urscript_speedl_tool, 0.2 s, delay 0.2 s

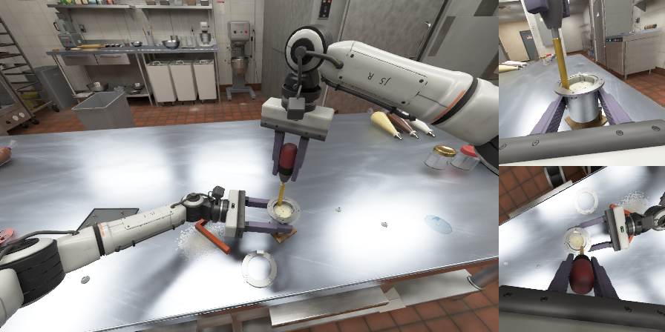R 88 293 360, -2 100 4, -90 -4 43, 36. L 102 444 341, 99 16 0, 0 1 -100, 66. Base. Head 0 37. Camera 502, 0 61 80, 100 0 0

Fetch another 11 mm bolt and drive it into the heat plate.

speedl(in_tool([-0.002, 0.000, -0.014, 0.00, 0.00, 0.00]), a=5) # right
rq_move(204) # right
speedl(in_tool([0.000, 0.000, 0.000, 0.00, 0.00, 0.00]), a=5) # left
rq_move(144) # left
set_base([0.000, 0.000, 0.00])
set_head([0.00, 0.00])
